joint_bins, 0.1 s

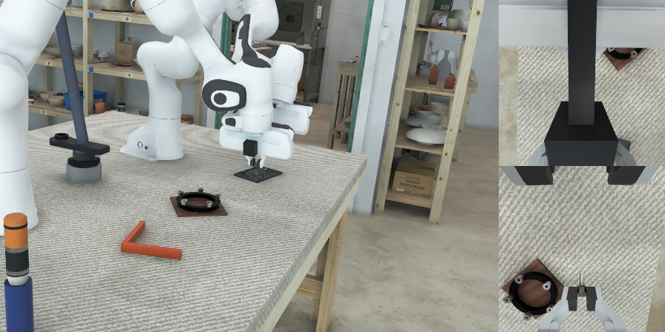R joints 47 26 -4 118 26 29 -68, 511 68 130, 0 25 -97, 100 0 0, 10. L joints -69 42 80 143 -34 29 -53, 511 168 172, 0 -44 -90, -100 0 0, 24. Camera 952 -1217 528, -32 90 -29, 93 36 9

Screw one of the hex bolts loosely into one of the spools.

126 127 130 130 126 127 121 17 126 125 128 130 127 129 129 77
